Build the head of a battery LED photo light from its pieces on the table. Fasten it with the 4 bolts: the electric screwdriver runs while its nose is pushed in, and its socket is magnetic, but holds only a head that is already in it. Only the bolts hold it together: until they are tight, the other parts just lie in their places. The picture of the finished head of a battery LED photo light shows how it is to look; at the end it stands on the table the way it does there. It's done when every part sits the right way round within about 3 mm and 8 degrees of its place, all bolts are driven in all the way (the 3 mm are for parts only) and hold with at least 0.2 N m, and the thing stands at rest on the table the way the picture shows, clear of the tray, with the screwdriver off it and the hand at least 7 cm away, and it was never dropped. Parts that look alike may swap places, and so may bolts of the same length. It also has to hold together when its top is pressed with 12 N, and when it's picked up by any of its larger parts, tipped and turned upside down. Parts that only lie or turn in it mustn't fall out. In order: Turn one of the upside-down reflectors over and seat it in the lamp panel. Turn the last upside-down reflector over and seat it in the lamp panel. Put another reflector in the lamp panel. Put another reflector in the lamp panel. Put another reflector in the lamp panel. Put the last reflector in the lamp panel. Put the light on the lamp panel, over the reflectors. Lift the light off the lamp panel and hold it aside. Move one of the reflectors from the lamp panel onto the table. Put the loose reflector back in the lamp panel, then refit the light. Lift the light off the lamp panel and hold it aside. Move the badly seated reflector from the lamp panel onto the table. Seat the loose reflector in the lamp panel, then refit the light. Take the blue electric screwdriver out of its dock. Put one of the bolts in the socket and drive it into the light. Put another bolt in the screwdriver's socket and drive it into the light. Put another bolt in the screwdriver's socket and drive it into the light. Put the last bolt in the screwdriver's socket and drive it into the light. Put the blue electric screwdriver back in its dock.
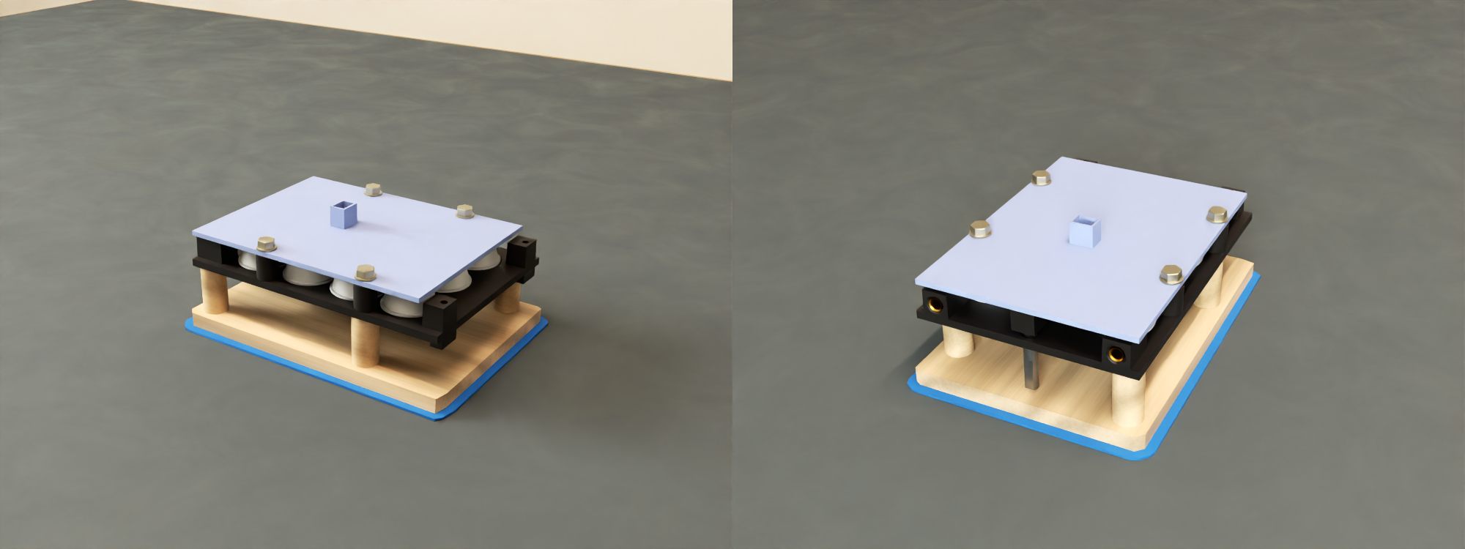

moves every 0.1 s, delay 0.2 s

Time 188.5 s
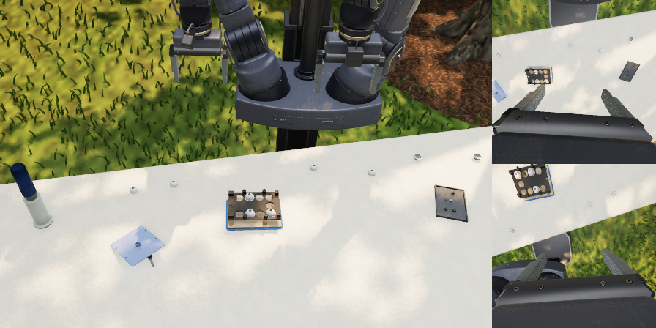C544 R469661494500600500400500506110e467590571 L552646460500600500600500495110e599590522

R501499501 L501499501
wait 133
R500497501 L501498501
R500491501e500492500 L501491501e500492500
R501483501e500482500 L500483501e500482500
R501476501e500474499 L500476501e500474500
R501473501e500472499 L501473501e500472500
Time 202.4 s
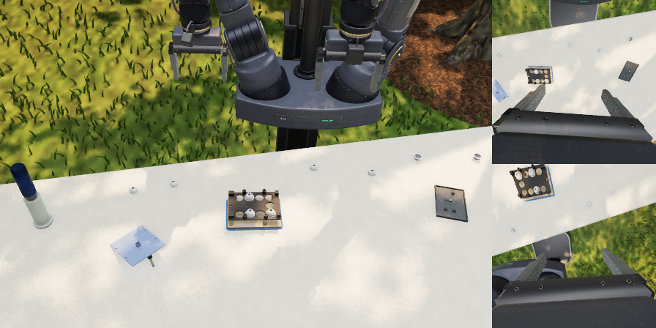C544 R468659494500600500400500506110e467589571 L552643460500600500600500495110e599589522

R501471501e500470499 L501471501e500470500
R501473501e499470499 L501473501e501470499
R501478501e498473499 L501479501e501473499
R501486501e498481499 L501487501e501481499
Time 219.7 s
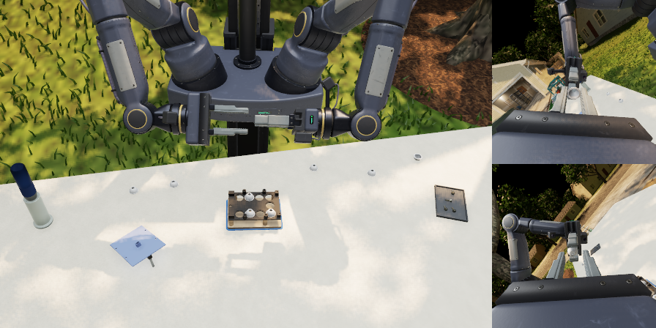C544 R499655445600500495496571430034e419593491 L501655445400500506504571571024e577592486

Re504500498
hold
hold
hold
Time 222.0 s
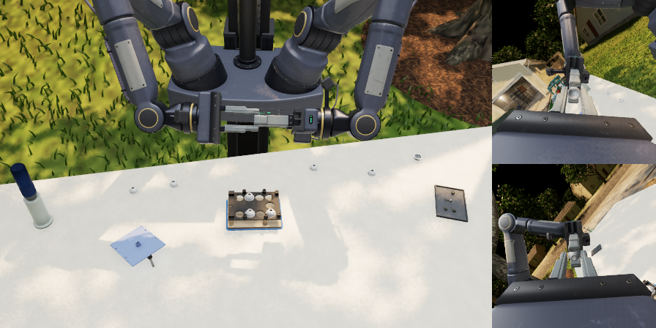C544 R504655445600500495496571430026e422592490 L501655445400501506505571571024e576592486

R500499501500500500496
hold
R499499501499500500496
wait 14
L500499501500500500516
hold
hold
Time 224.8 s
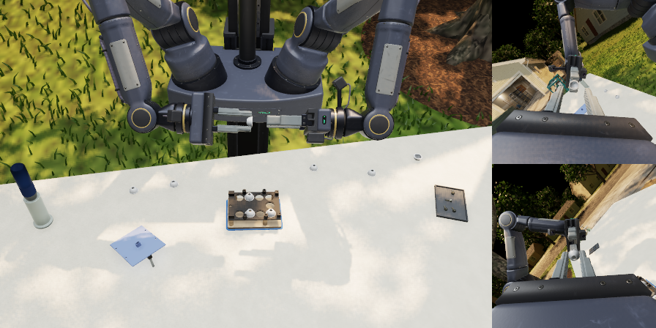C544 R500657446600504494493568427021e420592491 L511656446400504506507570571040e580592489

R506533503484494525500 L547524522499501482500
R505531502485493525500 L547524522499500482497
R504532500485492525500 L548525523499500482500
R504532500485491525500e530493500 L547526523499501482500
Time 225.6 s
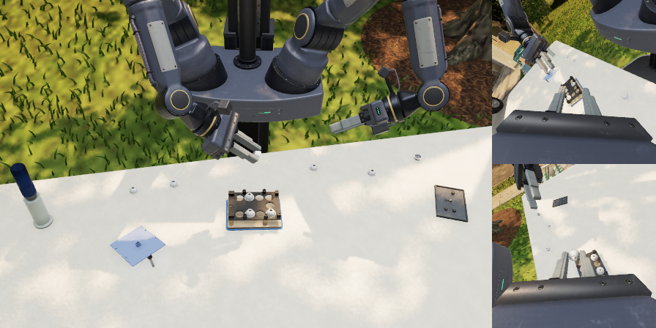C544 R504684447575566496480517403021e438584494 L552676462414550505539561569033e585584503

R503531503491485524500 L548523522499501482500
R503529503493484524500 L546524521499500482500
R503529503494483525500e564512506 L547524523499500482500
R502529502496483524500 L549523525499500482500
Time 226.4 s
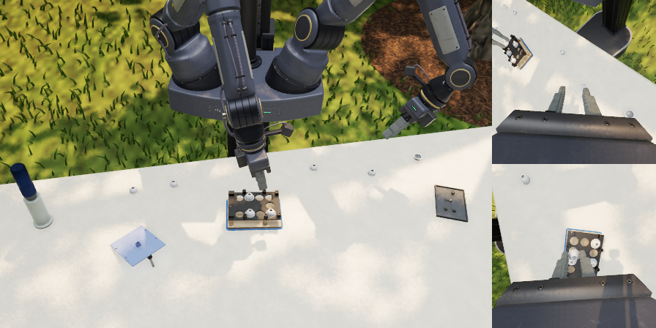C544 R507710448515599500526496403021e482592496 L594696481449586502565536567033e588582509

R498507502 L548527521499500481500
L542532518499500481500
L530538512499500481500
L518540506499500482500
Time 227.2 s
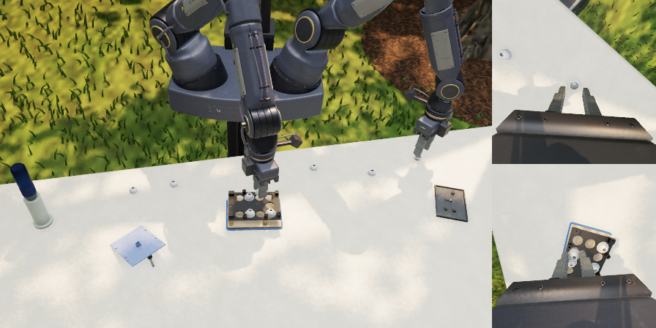C544 R506716449500600501536500407021e491598496 L625722493498600500575501566033e596592502

L498499500
hold
hold
hold
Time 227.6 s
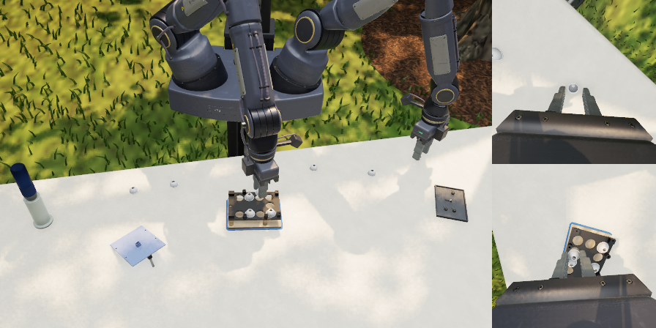C544 R506716449500600501536500407021e491598496 L625725493500600500575500566033e597594501

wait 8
R499500500
R498501499
R498503500
R498506501
R499507501
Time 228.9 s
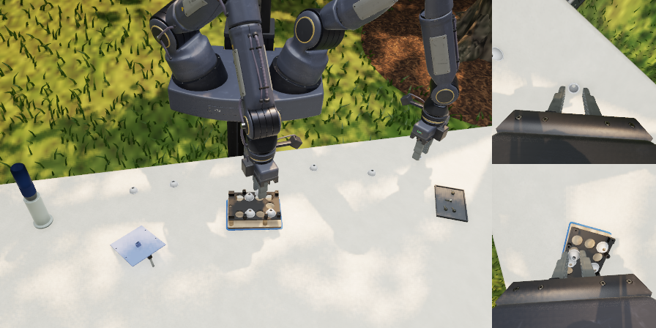C544 R506717448500600501536500407021e491598496 L625725493500600500575500566033e597594501

R500506501
R500504500
R499503500
hold
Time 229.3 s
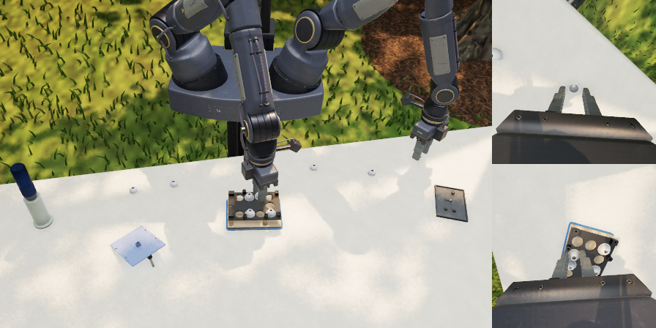C544 R506720448500600501536501407021e491600495 L625725493500600500575500566033e597594501

R499500501
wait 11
R499499502
R499499502499501500500e505501504
hold
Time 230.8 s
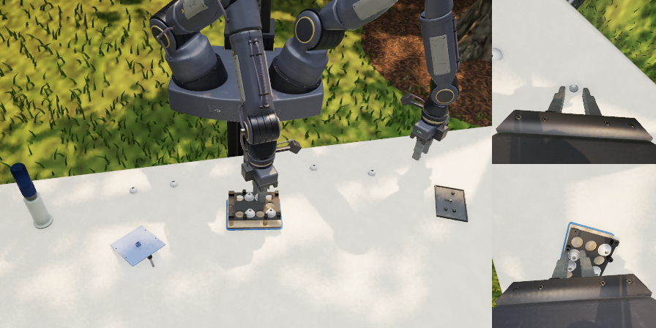C544 R506720448500600501536500407021e491600494 L625725493500600500575500566033e597594501

R500500501500500500500
hold
hold
hold
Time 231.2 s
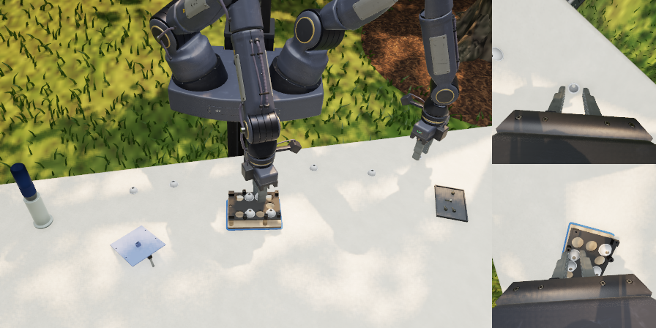C544 R506721448500600500536500407021e493600495 L625725493500600500575500566033e597594501

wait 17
R499499501500500500514
R499499501500500500504
hold
hold
R499500501500500500496
hold
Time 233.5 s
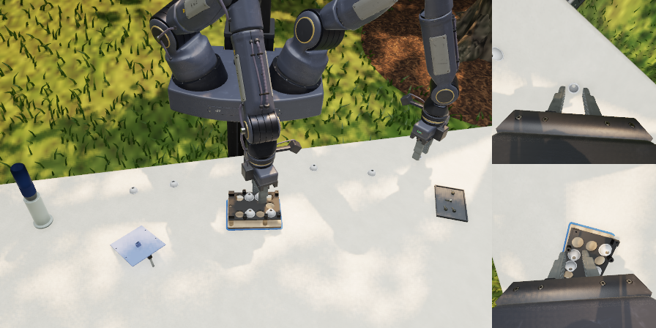C544 R506721448500600500536500407036e492600495 L625725493500600500575500566033e597594501

L499500501
R500499500499500500496 L498506502
L496512503
R499499501500500500500 L496511502
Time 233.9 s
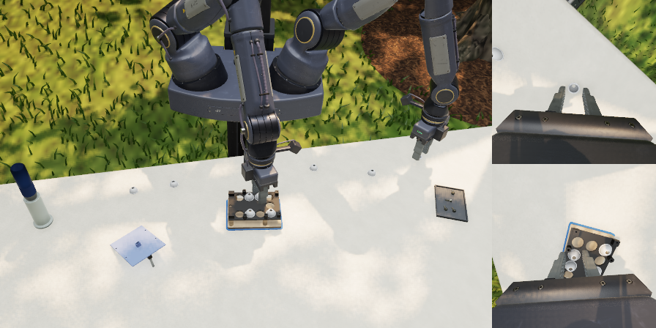C544 R506721448500600501536500407032e493601495 L625725493500600500575500566033e597594501

L498507501
L499503500
hold
hold
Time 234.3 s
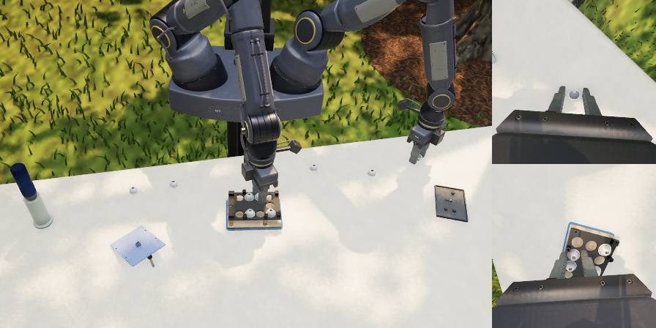C544 R506721448500600500536500407028e493600495 L624730494500600500575500566033e599597500

L500500500500500500496
R500499501500500500503
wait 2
L500500500500500500496
R499500501500500500495
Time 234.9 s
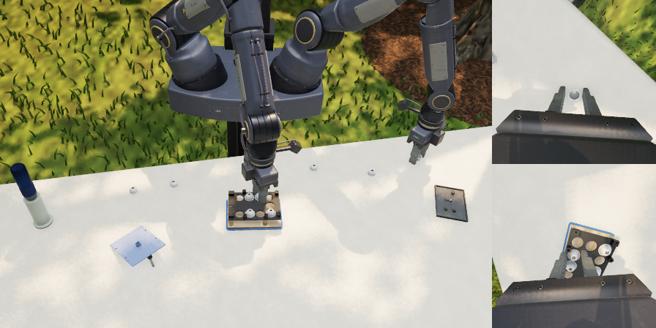C544 R506720448500600500536500407028e493601495 L624730494500600500575500566030e599597500

L500500501500500500496
hold
R499499501500500500506 L499501501499500499496
hold
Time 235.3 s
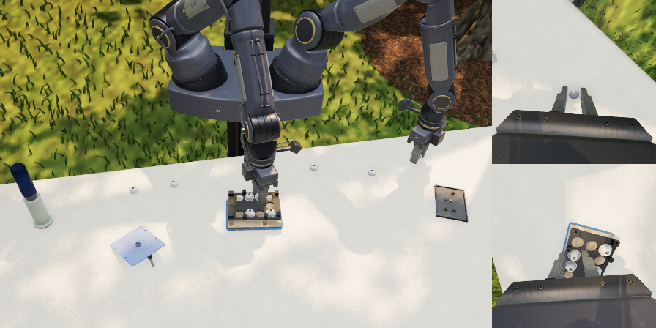C544 R506721448500600500536500407030e493601495 L624730494500600500575500566024e599597500

L499500501500500500500
hold
hold
L500500501500500500506
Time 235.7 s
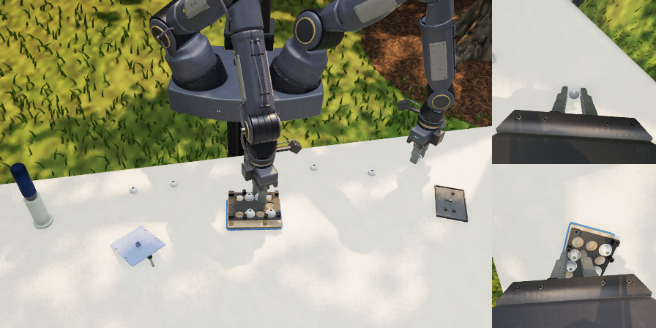C544 R506721449500600500536501407026e493601495 L624730494500600500575500566024e599597500

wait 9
R500498501 L499499501
R500489501499500499500 L499490500
R500479501499502497500 L498478500500500501500
R498471501500508489500 L493463500500500508500
R497469500501515480508 L487453499501500515500
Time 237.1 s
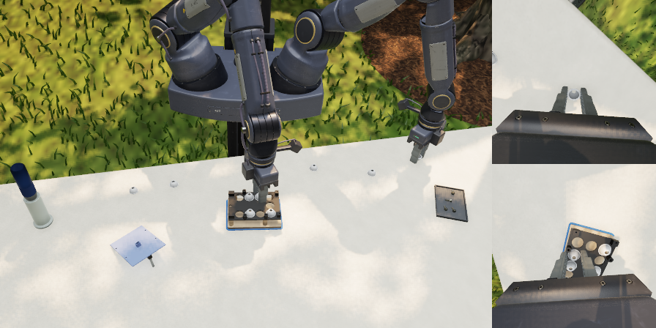C544 R506719448500600500536500407026e492599496 L624729493500600500575500566024e598596500

R494467499502518476500 L477452494501500518500
R491467499504519475500 L467458488501500519500
R489467499505518475500e435485495 L459466484501500519500
R488468499506517475500 L453473482501500519500
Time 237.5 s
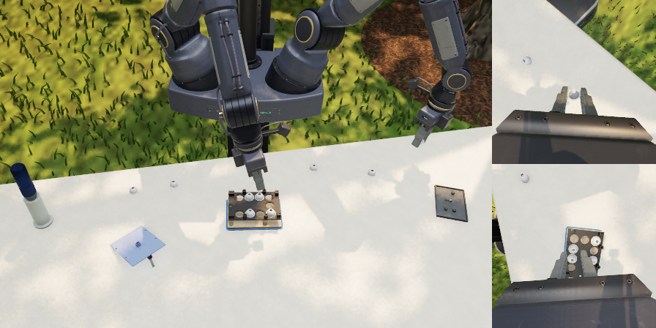C544 R505706448524597499517495402026e474588495 L619711492483599501574512567024e591586508

R488467500508516474500 L450476480501500519500
R487467500510515475500 L452478480501500518500
R487466499511514474500e457502503 L451476479501500517500
R487466498512513474500 L450475478501500517500
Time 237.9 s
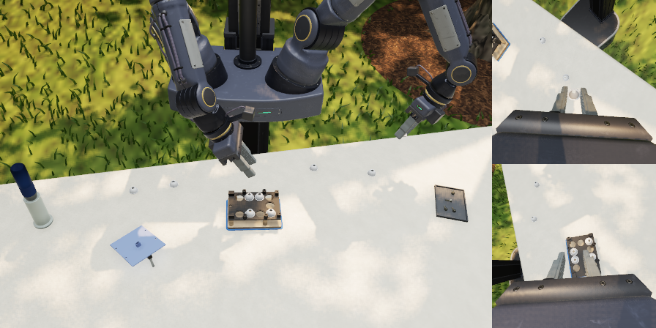C544 R500693448557582497490503400034e446583494 L600699485457590503568530567024e588582510

R486467498514511474500 L451474479501500517500
R485467499515510474500 L454475479501500518500
R486466499515509474500 L453477479500500518500
R488466499516507474500 L453479480500500518500
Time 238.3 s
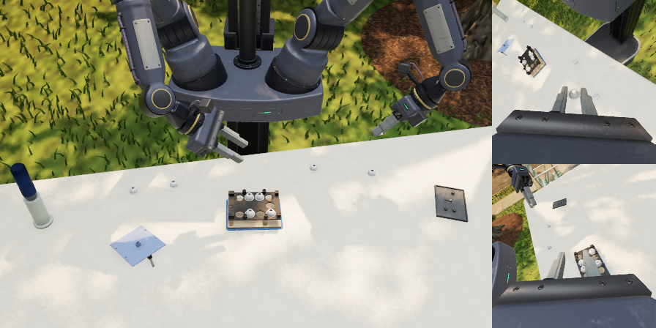C544 R495678447582556495476527407034e430584496 L580689475437577504559545568024e586581509

R493469499517505474500 L453478481501500517500
R497472499517504474500 L454478481501500517500
R502475499514502478500 L453477481501499517500
R509479500510500484500 L455476483501499517500
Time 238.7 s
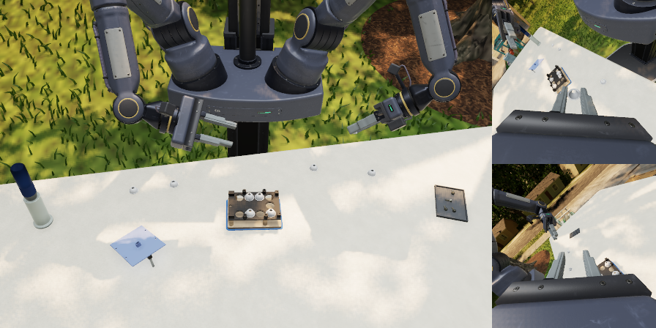C544 R490664446597524494482555419034e420588495 L560679466419558506546557568024e585583505

R519485500506500491500 L455475482500500517500e494506484
R526491499 L455476481500500517500
R524495500 L454476480501499517500
R517498501 L455475480501499517500
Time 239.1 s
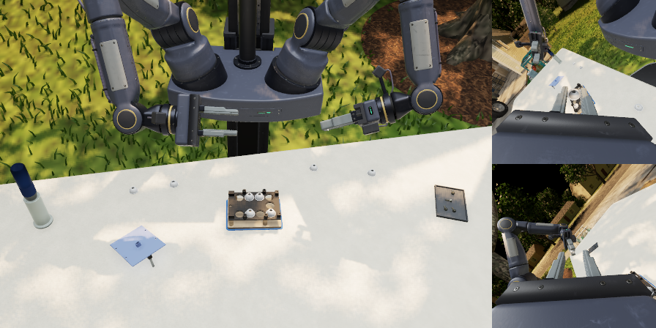C544 R493655445600500494495570429034e418592492 L540669458407536506530566569024e583585500

R508500501 L456476480501500517500
R503500501 L456478481501500516500
L455484486500499512500
L455489492500499506500
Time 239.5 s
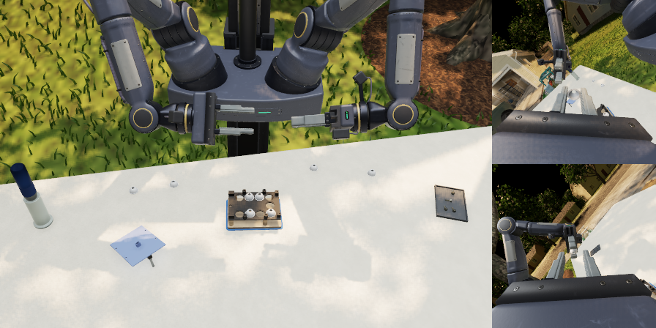C544 R501654444600500494496571429034e421592490 L520659449401512507513570570024e581589492

L466495498500499502500
L478499501
L491501502
L497500501
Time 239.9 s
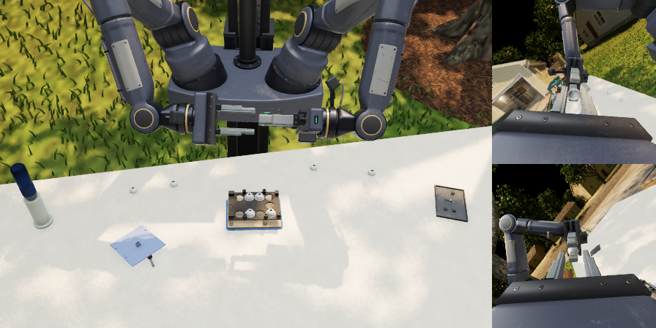C544 R501654444600500494496571429034e421592490 L502654444400500506505571571024e577592486

hold
hold
hold
hold
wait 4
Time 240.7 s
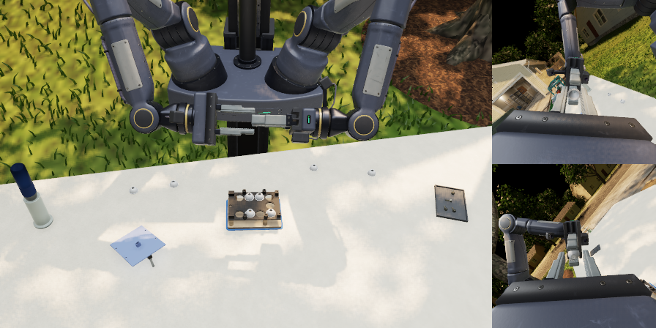C544 R501654444600500494496571429034e421592490 L500654444400500506504571570024e576592486

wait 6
R501498501
R502498501500499500496
hold
R500499501
hold
hold
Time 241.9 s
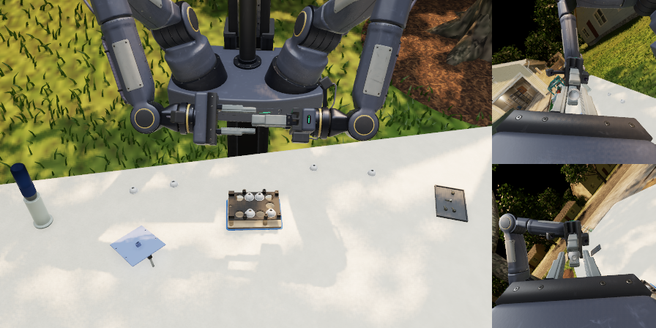C544 R502654444600500495496571429034e421592490 L500654444400500506504571570024e576592486

hold
hold
R500499501500500499496
hold
R500499501500500500496
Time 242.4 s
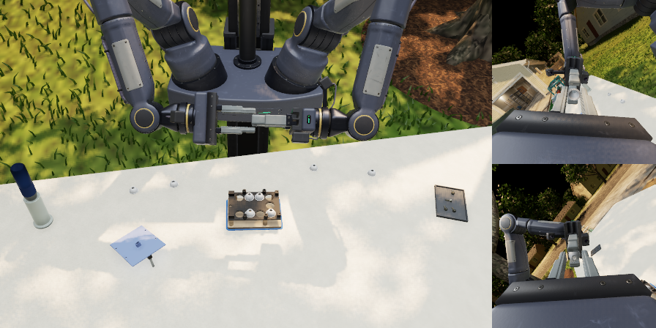C544 R502654444600500495496571429026e421592490 L500654444400500506504571570024e576592486

hold
R500500502500500500496
hold
hold
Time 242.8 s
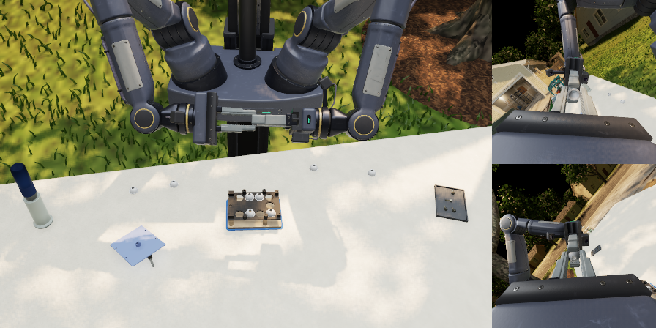C544 R502654444600500495496571430021e421592490 L500654444400500506504571570024e576592486

R500499502500500500496
hold
hold
hold
hold
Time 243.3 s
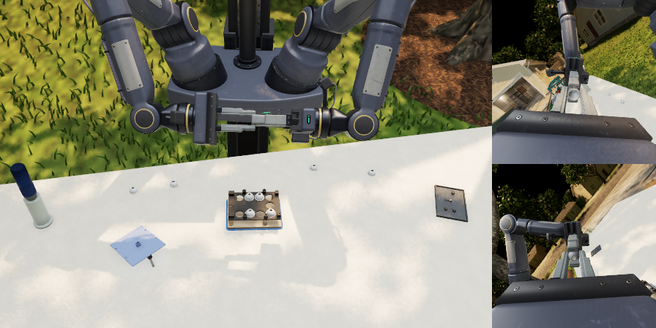C544 R502654444600500494496571430020e421592490 L500654445400500506505571571024e576592486

hold
R500499501500500500514
R500499501500500500509e504499499
hold
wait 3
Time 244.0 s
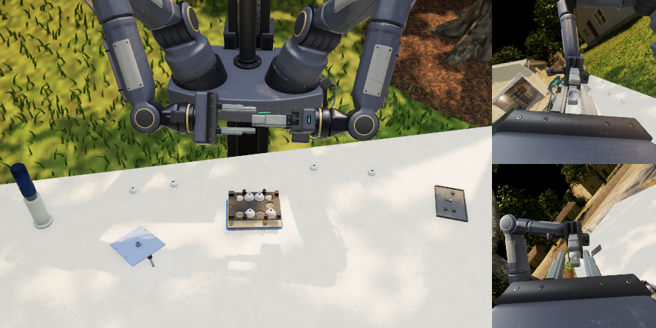C544 R502654444600500494496571430034e422592490 L500654444400500506504571570024e576592486

hold
R501500501
R502500501
R502500501
hold
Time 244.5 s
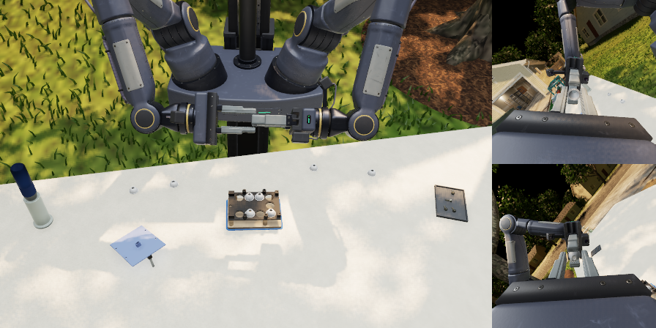C544 R502654444600500494496571430029e422592490 L500654444400500506504571570024e576592486

hold
R500499501500500500496
hold
hold
R500499501500500500496
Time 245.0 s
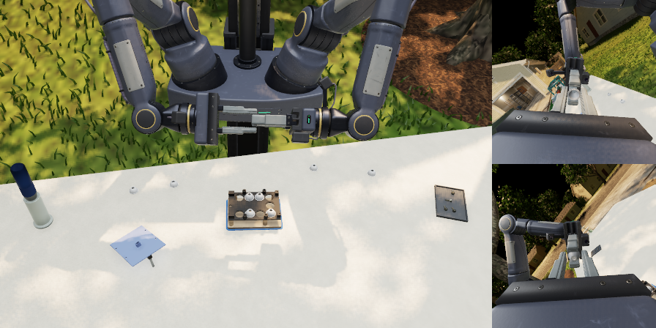C544 R503654444600500494496571430029e422592490 L500654444400500506504571570024e576592486

hold
R500499501499500500496
hold
R500499501500500500496
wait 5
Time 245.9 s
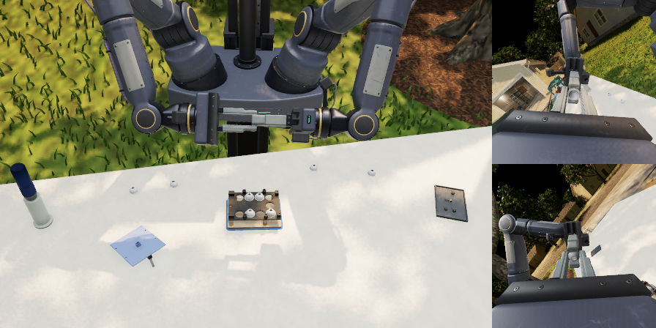C544 R503654444600500494496571430021e422592490 L500654444400500506504571571024e576592486

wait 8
L500500502500500500516
hold
hold
hold
hold
hold
R498500501 L502499501
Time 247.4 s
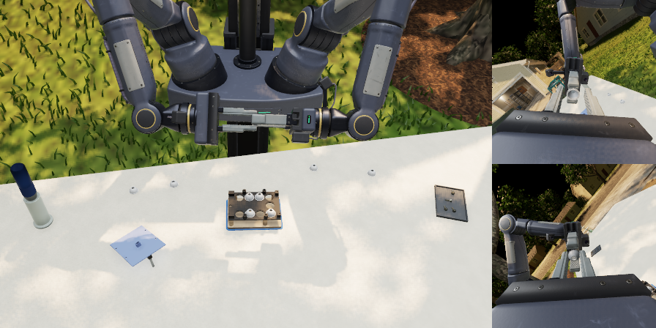C544 R503654444600500494496571430021e422592490 L500654445400500506504571571040e576592486

R491502501 L512499500
R486506501499500502500 L524500501498500499500
R491517499497499511500 L533507504493500496500
R500528498494499521500 L536514508487501492496
R508535496493498528500 L535520513480502488500
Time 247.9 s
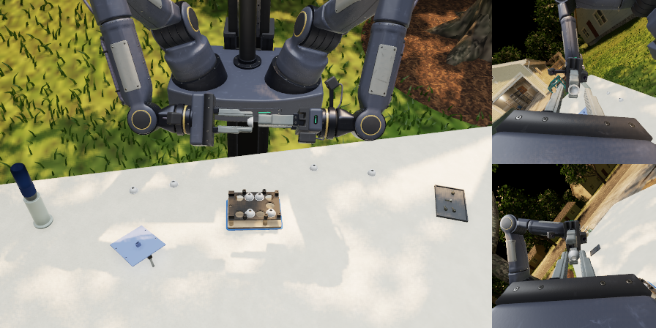C544 R499655444600501494495571429021e421592490 L505654444400501506505571570040e578592487

R511539494492498531500 L534524516475504484500
R510540493492497531500 L532525517474506483497
R508541493493495531500 L532525516474507483500
R506541493494494532500e546496497 L533525517474509483500
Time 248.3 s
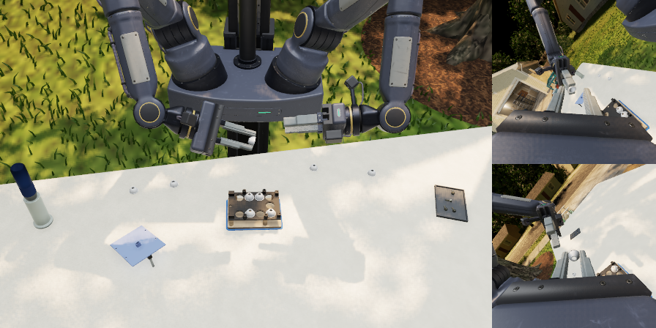C544 R502669442593536495474558423021e428588491 L520662449402519506519585548036e582589493

R504540494494494531500 L534525517475510483500
R504538495495493531500 L534525517476512483500
R504536495496493531500 L534525517478513483500
R505536493497492531500e574515502 L535525518478515483500
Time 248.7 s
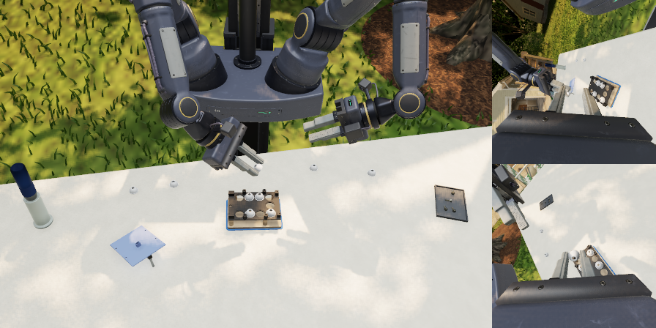C544 R505687439568573497460534415021e446587490 L535674456411545505545589510033e584585500

R505537493498491530500 L535524519479516483500
R502537496499490530500 L534524518480518483500
R498535498499491527500 L533523518481519483500
R496527500499494518500 L532523518483520483500
